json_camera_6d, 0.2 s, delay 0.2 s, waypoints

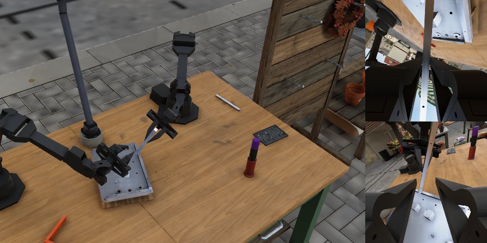R -206 114 1767, 54 -28 79, 73 62 -28, 32. L -143 75 1874, -64 71 -29, 74 67 0, 11. Camera 2194, 7 -78 -63
{"right": {"position": [-0.206, 0.114, 1.767], "rotation": [0.418, -0.728, -0.544, 0.730, 0.625, -0.276], "gripper": 0.032}, "left": {"position": [-0.143, 0.075, 1.874], "rotation": [-0.194, 0.211, 0.958, 0.740, 0.672, 0.002], "gripper": 0.011}}

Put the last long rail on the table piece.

{"right": {"position": [-0.207, 0.113, 1.768], "rotation": [0.427, -0.731, -0.532, 0.726, 0.629, -0.280], "gripper": 0.031}, "left": {"position": [-0.152, 0.078, 1.838], "rotation": [-0.217, 0.426, 0.878, 0.721, 0.676, -0.150], "gripper": 0.001}}
